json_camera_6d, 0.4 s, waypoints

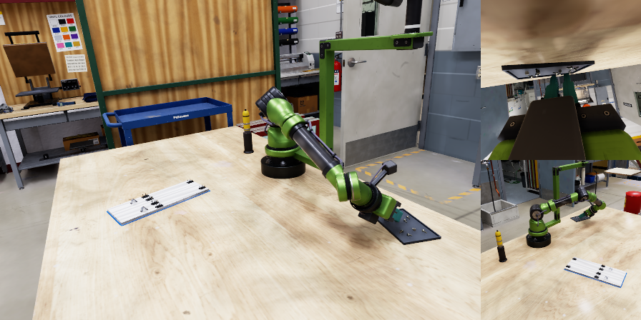R 388 138 836, 72 37 59, -53 -24 81, 13. Camera 473, -8 -94 -33
{"arm": {"position": [0.388, 0.138, 0.836], "rotation": [-0.439, 0.898, -0.023, -0.535, -0.240, 0.810], "gripper": 0.013}}

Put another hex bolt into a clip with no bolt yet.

{"arm": {"position": [0.400, 0.139, 0.844], "rotation": [-0.213, 0.965, 0.152, -0.536, -0.246, 0.808], "gripper": 0.013}}
